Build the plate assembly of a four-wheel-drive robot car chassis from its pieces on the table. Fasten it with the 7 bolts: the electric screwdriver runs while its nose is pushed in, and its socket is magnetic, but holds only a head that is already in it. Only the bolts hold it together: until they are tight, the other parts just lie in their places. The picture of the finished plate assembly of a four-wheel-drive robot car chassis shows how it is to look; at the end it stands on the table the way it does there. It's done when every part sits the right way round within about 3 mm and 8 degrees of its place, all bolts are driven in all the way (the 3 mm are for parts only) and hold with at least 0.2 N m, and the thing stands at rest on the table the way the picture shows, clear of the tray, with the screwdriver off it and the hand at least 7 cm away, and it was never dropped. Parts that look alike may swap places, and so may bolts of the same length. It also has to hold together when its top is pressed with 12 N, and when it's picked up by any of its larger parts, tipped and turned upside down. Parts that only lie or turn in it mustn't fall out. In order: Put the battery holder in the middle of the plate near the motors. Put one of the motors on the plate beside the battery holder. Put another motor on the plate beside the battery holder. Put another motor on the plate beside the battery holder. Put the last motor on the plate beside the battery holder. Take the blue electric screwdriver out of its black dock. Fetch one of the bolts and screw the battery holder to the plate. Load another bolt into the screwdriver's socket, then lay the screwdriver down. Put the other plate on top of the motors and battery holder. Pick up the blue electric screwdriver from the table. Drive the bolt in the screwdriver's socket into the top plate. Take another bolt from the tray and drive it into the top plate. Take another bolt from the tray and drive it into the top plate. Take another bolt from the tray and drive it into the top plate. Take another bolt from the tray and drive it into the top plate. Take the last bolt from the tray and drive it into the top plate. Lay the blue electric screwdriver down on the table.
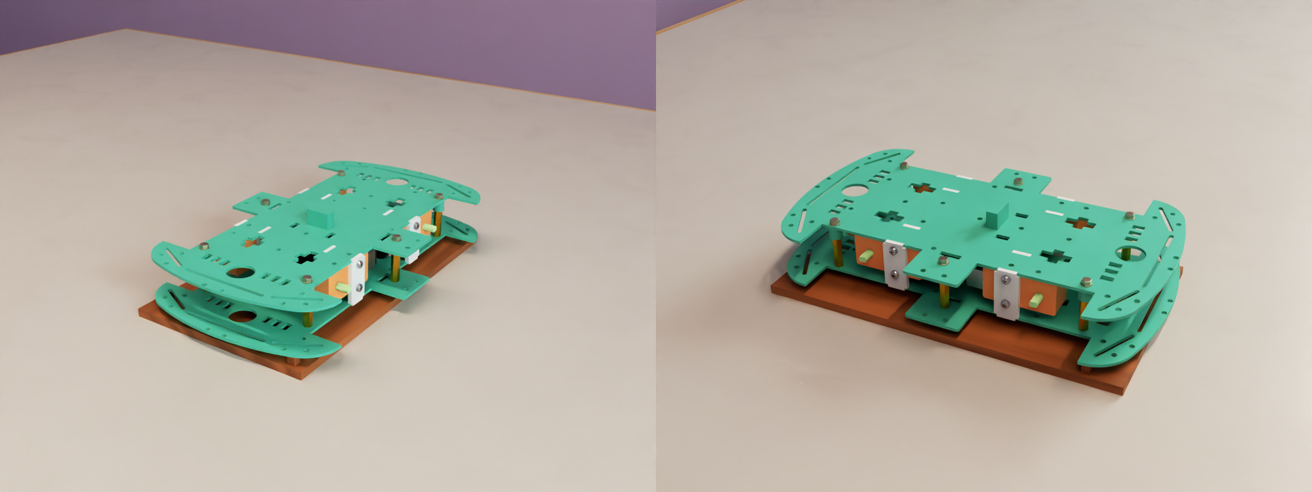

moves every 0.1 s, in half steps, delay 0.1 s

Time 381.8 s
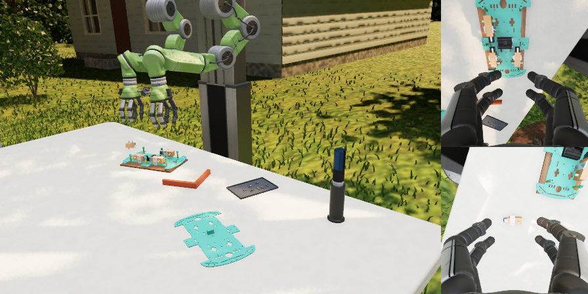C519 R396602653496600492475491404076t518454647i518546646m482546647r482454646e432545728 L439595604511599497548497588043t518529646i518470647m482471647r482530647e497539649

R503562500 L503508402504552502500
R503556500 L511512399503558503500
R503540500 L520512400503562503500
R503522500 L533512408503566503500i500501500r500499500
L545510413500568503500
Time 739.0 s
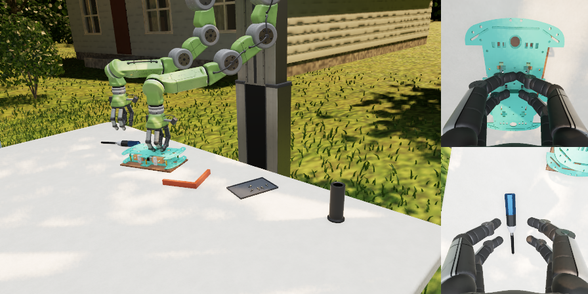C519 R383610656497600501472500404044t518470646i518530646m482529647r482471646e449542695 L431621600493600499457496410000t518508643i518496641m482486644r482514645e504540624

hold
hold
hold
hold
hold
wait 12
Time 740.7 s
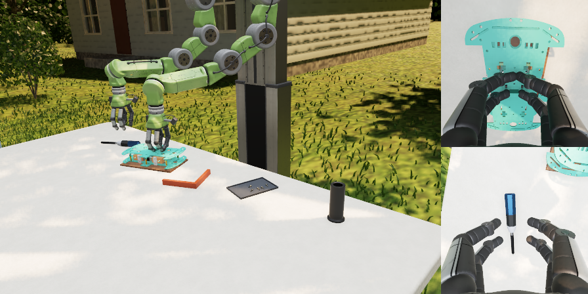C519 R383610656497600501472500404044t518470646i518530646m482529647r482471646e449542695 L431621600493600499457496410000t518508643i518496641m482486644r482514645e504540624

hold
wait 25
L501498499
L500500497
L499502499
L500502500
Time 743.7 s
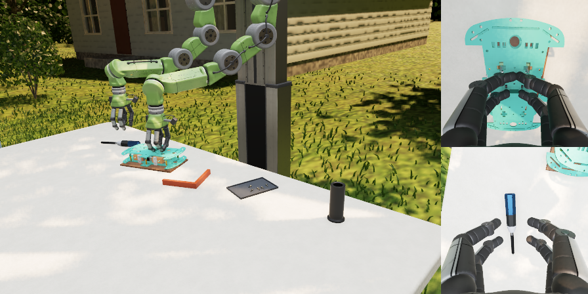C519 R383610656497600501472500404044t518470646i518530646m482529647r482471646e449542695 L431621599493600499457496410000t518508643i518496641m482486644r482514645e504540624

L504500502
hold
L504498504500500500500
L504498504
L503500503
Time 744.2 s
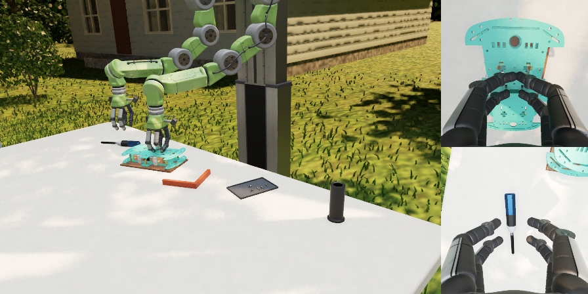C519 R383610656497600501472500404044t518470646i518530646m482529647r482471646e449542695 L431621600493600499457496410000t518508643i518496641m482486644r482514645e504540624

L501498499
hold
L503498497
L503498500
hold
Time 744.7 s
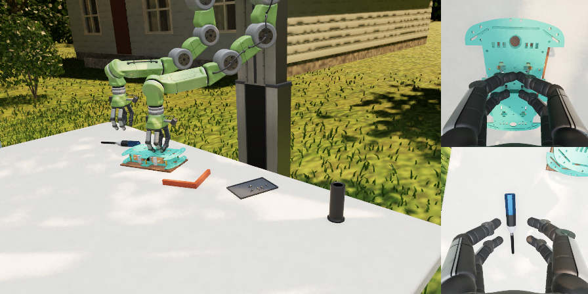C519 R383610656497600501472500404044t518470646i518530646m482529647r482471646e449542695 L431622600493600499457496410000t518508643i518496641m482486644r482514645e504540624

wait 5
L503500500
hold
L504500499
hold
L500498500
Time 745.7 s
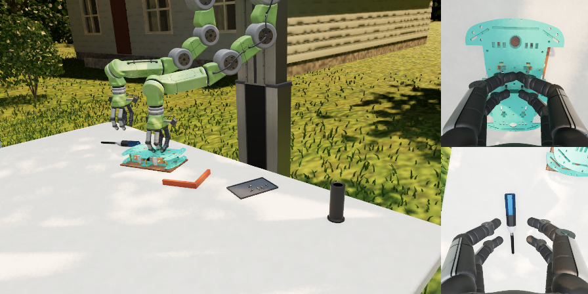C519 R383610656497600501472500404044t518470646i518530646m482529647r482471646e449542695 L431622600493600499457496410000t518508643i518496641m482486644r482514645e504540624

L501498501
hold
hold
hold
hold
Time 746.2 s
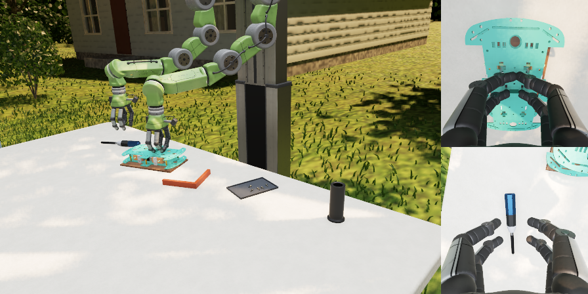C519 R383610656497600501472500404044t518470646i518530646m482529647r482471646e449542695 L431622600493600499457496410000t518508643i518496641m482486644r482514645e504540624

L503498500
L504498499
hold
L501498499
L499498501
hold
L500498503
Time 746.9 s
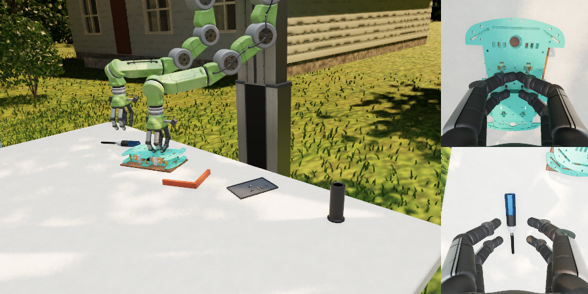C519 R383610656497600501472500404044t518470646i518530646m482529647r482471646e449542695 L431622600493600499457496410000t518508643i518496641m482486644r482514645e504540624

hold
hold
L503498497
L504498496
L506498497
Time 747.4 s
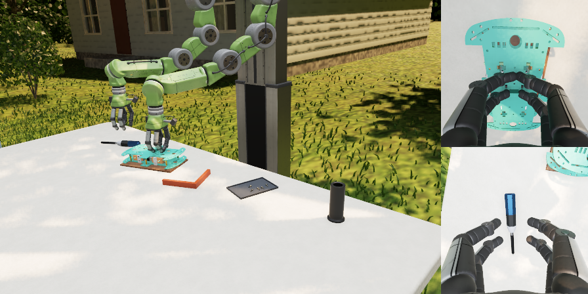C519 R383610656497600501472500404044t518470646i518530646m482529647r482471646e449542695 L430622600493600499457496410000t518508643i518496641m482486644r482514645e504540624

hold
hold
L504500502
L503500503
hold
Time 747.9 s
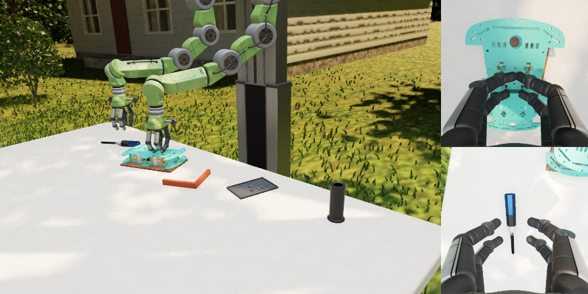C519 R383610656497600501472500404044t518470646i518530646m482529647r482471646e449542695 L431622599493600499457496410000t518508643i518496641m482486644r482514645e504540624

L500498500
L503498500
hold
hold
hold
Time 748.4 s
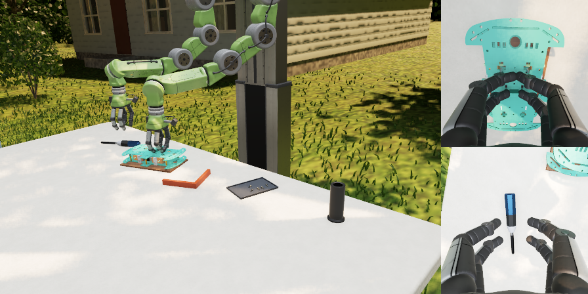C519 R383610656497600501472500404044t518470646i518530646m482529647r482471646e449542695 L431622600493600499457496410000t518508643i518496641m482486644r482514645e504540624

hold
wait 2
L499500501
L497500500
hold
hold
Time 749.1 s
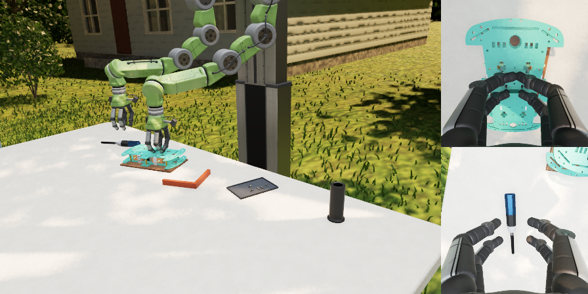C519 R383610656497600501472500404044t518470646i518530646m482529647r482471646e449542695 L430622600493600499457496410000t518508643i518496641m482485644r482514645e503540624

L503498500
L506498500
hold
L506500500
hold
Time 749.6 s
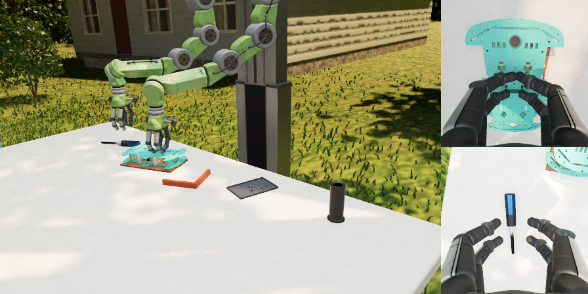C519 R383610656497600501472500404044t518470646i518530646m482529647r482471646e449542695 L431622600493600499457496410000t518508643i518496641m482486644r482514645e504540624

hold
L501500501
hold
hold
hold
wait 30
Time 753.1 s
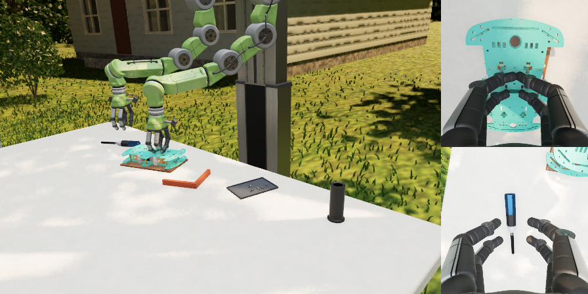C519 R383610656497600501472500404044t518470646i518530646m482529647r482471646e449542695 L431622600493600499457496410000t518508643i518496641m482486644r482514645e504540624

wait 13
Lt500508504i500488506m500498503r500502502
Lr500503503
L501500501t500510503i500485504m500494503r500507502
L503502500t500510502i500489502m500492502r500508502
Lt500509501i500489501m500492501r500507501
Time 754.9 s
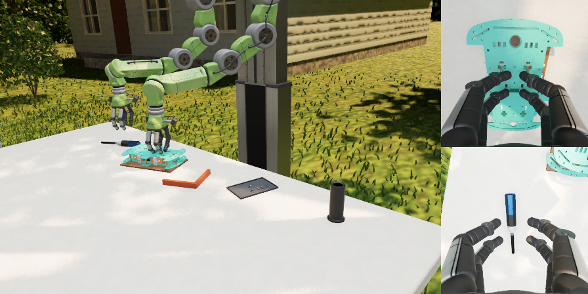C519 R383610656497600501472500404044t518470646i518530646m482529647r482471646e449542695 L431622600493600499457496410016t518517646i518485646m482483647r482518647e504540624

Li500491501m500492501r500505500
Lt500505500i500491501m500492501r500506500
L504502502t500505500i500492501
L504500502i500492501m500493500r500502499
L503494500t500499500r500498499
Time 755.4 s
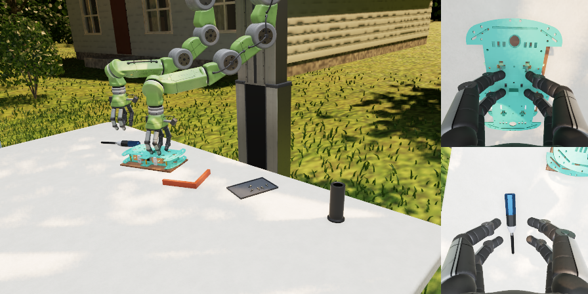C519 R383610656497600501472500404044t518470646i518530646m482529647r482471646e449542695 L431622600493600499457496410035t518526647i518476646m482476647r482526647e504540624

L503484500i500499501m500501500r500496499
L503472500t500494499i500509499m500510498r500491498
L503466500i500511498m500511498r500492498
L503470500t500501500i500501500m500499500r500503501
L503478500i500496501
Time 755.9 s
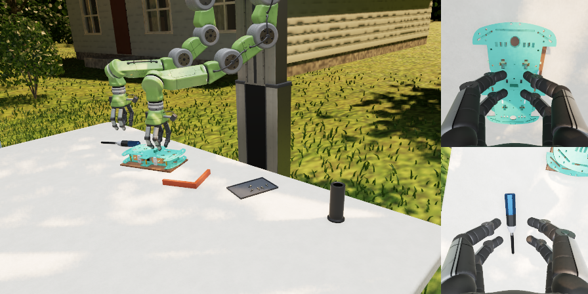C519 R383610656497600501472500404044t518470646i518530646m482529647r482471646e449542695 L431616600493600499457496410025t518522646i518480645m482481645r482518645e505540625

L503488500
hold
Lr500501500
hold
hold
hold
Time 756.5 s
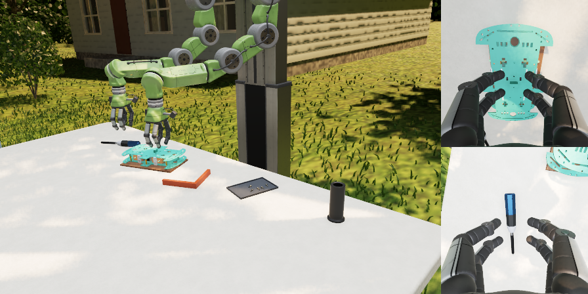C519 R383610656497600501472500404044t518470646i518530646m482529647r482471646e449542695 L431614600493600499457496410033t518525646i518476647m482475646r482525647e505539625

hold
hold
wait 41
Rt500499500i500501500m500502500r500498500
R503504503 L503490500
R504510507t500497500i500503500m500503500r500497500 L504480499500498500500
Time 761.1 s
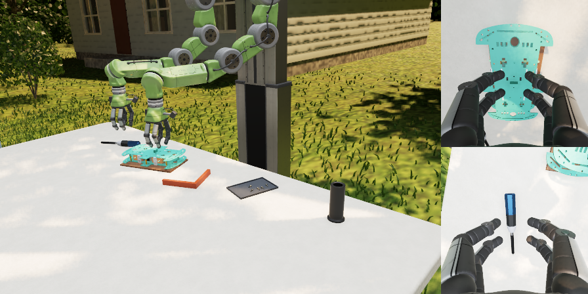C519 R383610656497600501472500404044t518470646i518530646m482530647r482470646e449542695 L431614600493600499457496410033t518525646i518476647m482475646r482525647e505539625

R502512509501500499500 L513470491500488500500
R501512510t500497500i500503500m500503500r500497500 L527468479500474500500
R502512509503500500500m500502500 L544472462501456499500
R505512509 L559482449501442499500
R504506504 L567486439501432499500
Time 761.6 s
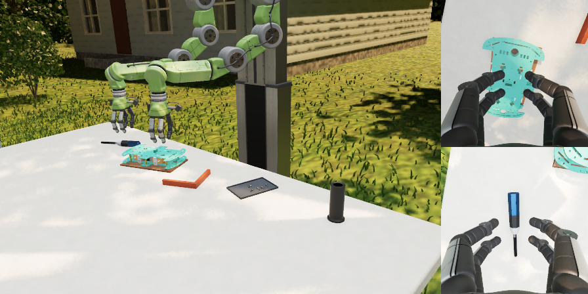C519 R383614659498600503472502404051t518466646i518533646m482534647r482466646e449543695 L437608594494600498479497402033t518525646i518475647m482475646r482525647e509538624

L568488438501430499500
L570488437501428499500
L572488437502428496500
L574488436502426496500
L575488434500426497500
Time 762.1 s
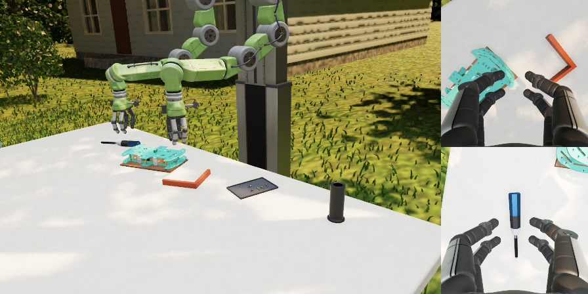C519 R383614659498600503472502404052t518466646i518533646m482534647r482466646e449543695 L455604579497600496541498409033t518525646i518475647m482475646r482525647e519538622

L574490436500428497500
L571490438500428497500
L565492441499432499500
L559492443499436499500
L545492457499452499500
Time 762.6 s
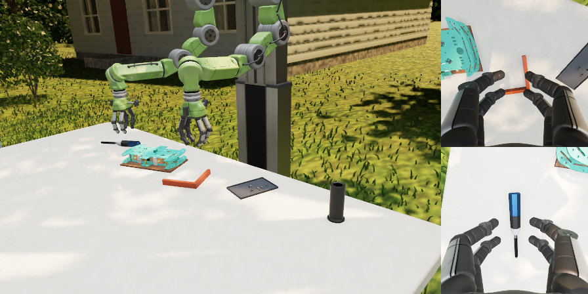C519 R383614659498600503472502404052t518466646i518533646m482534647r482466646e449543695 L473602563500600496587498451033t518525646i518475647m482475646r482525647e526536619

L531494472500468497500
L516498488
L504498496500496500500
R501500501
L501498501
hold
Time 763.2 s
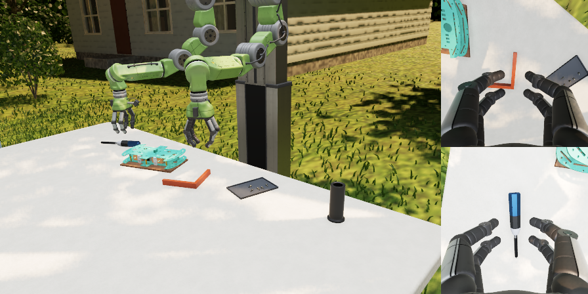C519 R383615659498600503472502404052t518466646i518533646m482534647r482466646e449543695 L479602558502600497595497469033t518525646i518475647m482475646r482525647e527535617

hold
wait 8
R501500501
R501508501
R501518501
R501532501497500500500
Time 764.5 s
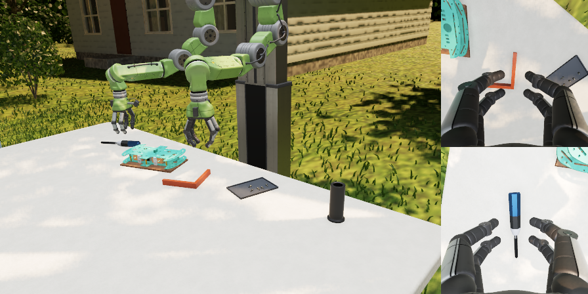C519 R383615659498600503472502404052t518466646i518533646m482534647r482466646e449543695 L479602558502600496595497469033t518525646i518475647m482475646r482525647e527535617

R500538500
R500534500
R501522499
R503512500499500501500
hold
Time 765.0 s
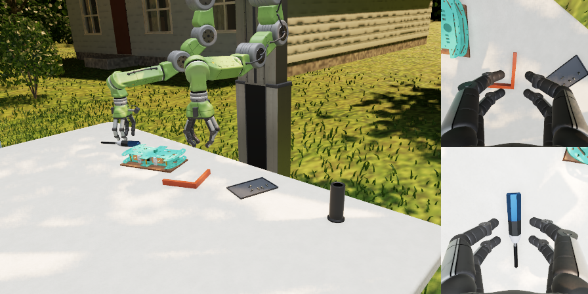C519 R383623659498600502472501404052t518466646i518533646m482534647r482466646e448545695 L479602558502600496595497469033t518525646i518475647m482475646r482525647e527535617

hold
hold
hold
hold
hold
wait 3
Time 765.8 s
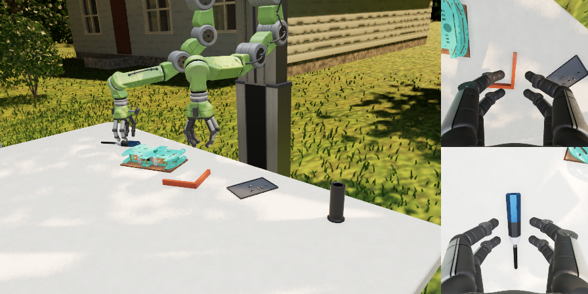C519 R383624659498600501472501404052t518466646i518533646m482534647r482466646e448545695 L479602558502600496595497469033t518525646i518475647m482475646r482525647e527535617

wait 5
R503500500
R503506500
R503516500
R501524501
R501528501501500501500
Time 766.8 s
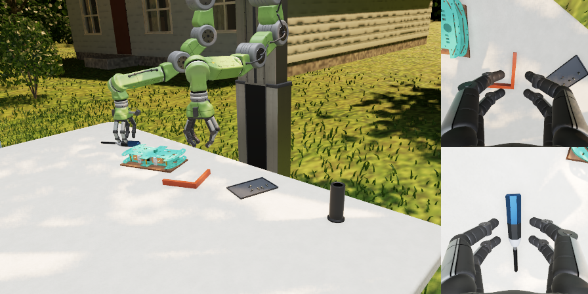C519 R384626659498600501472501404052t518466646i518533646m482534647r482466646e448545695 L479602558502600496595497469033t518525646i518475647m482475646r482525647e527535617

R501526501
R501520501
R500512500500500500500
hold
hold
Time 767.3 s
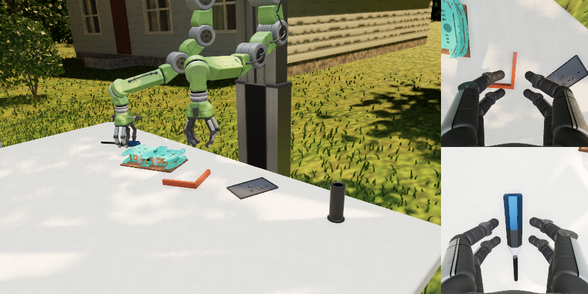C519 R383632659498600502472502404052t518466646i518533646m482534647r482466646e447546694 L479602558502600496595497469033t518525646i518475647m482475646r482525647e527535617

hold
Rt500504500i500496500m500495500r500504500
hold
Rt500504500i500496500m500495500r500504500
Ri500497500m500496499r500503500
Rt500509498i500487497m500487496r500513497
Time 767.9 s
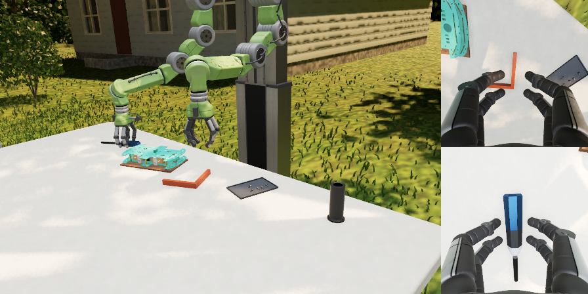C519 R383632659498600502472501404044t518470646i518530646m482529647r482470646e447546694 L479602558502600496595497469033t518525646i518475647m482475646r482525647e527535617

Rt500516496i500477494m500478493r500523494
Rt500515496i500479494m500480494r500521494
Rt500493502i500510503m500510503r500492503
Rt500491503i500512503m500512504r500490503
Rt500491503i500513503m500513503r500489503
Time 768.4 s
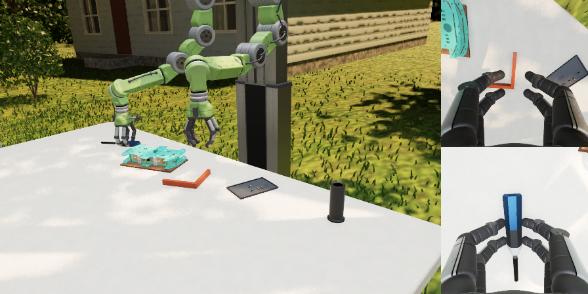C519 R383632659498600502472501404030t518476645i518522646m482522645r482477646e447546694 L479602558502600496595497469033t518525646i518475647m482475646r482525647e527535617

R501500501t500497501i500505501m500504501r500496501
Rt500501500i500499500m500499500r500500499
Rt500506499i500494499m500494499r500506499
Rt500508498i500490497m500490497r500510497
Rt500515495i500479493m500479493r500522493
Rt500519493i500473490m500473490r500527490
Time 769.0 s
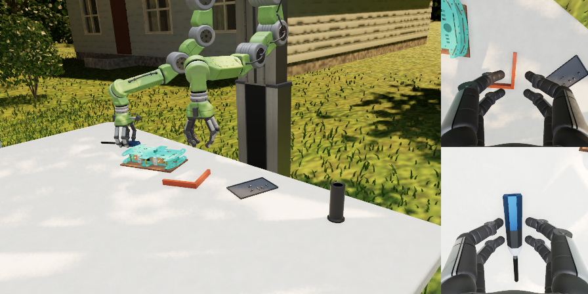C519 R383632659498600502472502404033t518476646i518525646m482525646r482475646e447546694 L479602558502600496595497469033t518525646i518475647m482475646r482525647e527535617

Rt500518493i500476490m500476490r500525490
Rt500526487i500465481m500464480r500537480
Rm500465481
hold
Rt500525488
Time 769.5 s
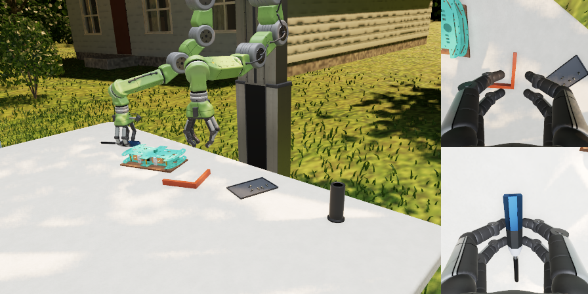C519 R383632659498600502472502404021t518481645i518518644m482519644r482482644e447546694 L479602558502600496595497469033t518525646i518475647m482475646r482525647e527535617

hold
hold
hold
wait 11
R503494500
R503486500
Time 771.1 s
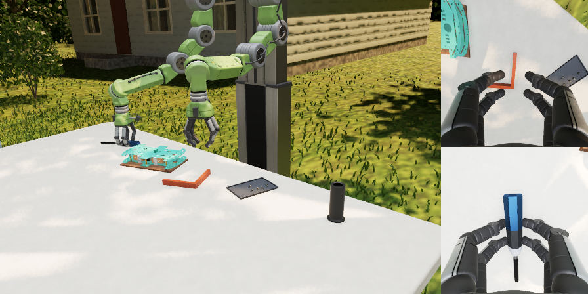C519 R383632659498600502472502404021t518481645i518518644m482519644r482482644e447546694 L479602558502600496595497469033t518525646i518475647m482475646r482525647e527535617

R503476500
R501464501m500464481
R500450500
R501444501
R500444500
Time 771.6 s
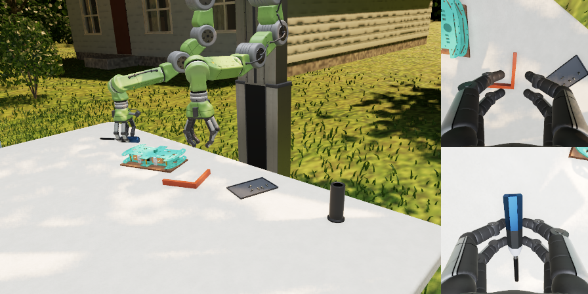C519 R383625659498600502472501404021t518481645i518518644m482519644r482482644e448545695 L479602558502600496595497469033t518525646i518475647m482475646r482525647e527535617

R500450503
R500462503
R501476501
R503488500
hold
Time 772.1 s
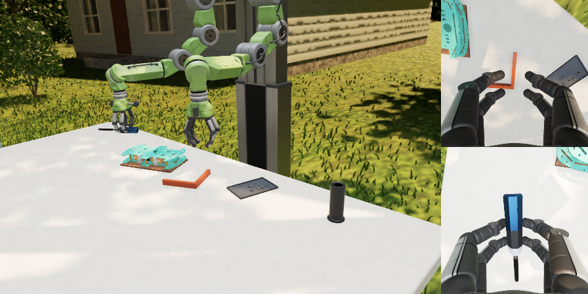C519 R383615659498600502472501404021t518481645i518518644m482519644r482482644e449543695 L479602558502600496595497469033t518525646i518475647m482475646r482525647e527535617

hold
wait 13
Ri500466482
hold
hold
hold
